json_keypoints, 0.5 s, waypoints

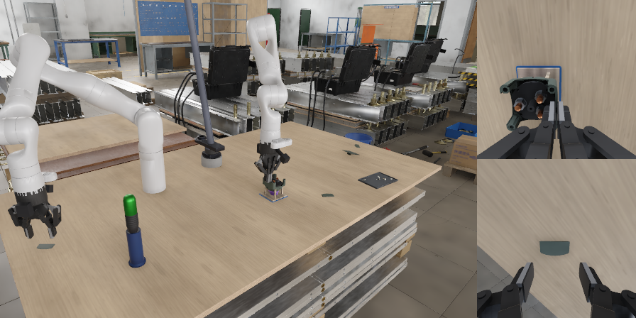R 214 -766 63, 0 0 -100, 62 79 0, 57. L 403 -22 94, 0 0 -100, -5 -100 0, 2. Camera 1218 -855 645, -71 59 -38, 64 77 1
{"right": {"points": [214.5, -765.9, 183.4, 190.2, -796.5, 63.6, 237.7, -735.7, 63.3]}, "left": {"points": [402.3, -21.4, 214.1, 402.2, -32.5, 94.1, 403.3, -10.8, 94.1]}}

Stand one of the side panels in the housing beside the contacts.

{"left": {"points": [402.1, -20.9, 213.8, 401.9, -39.5, 93.8, 403.7, -2.8, 93.7]}}
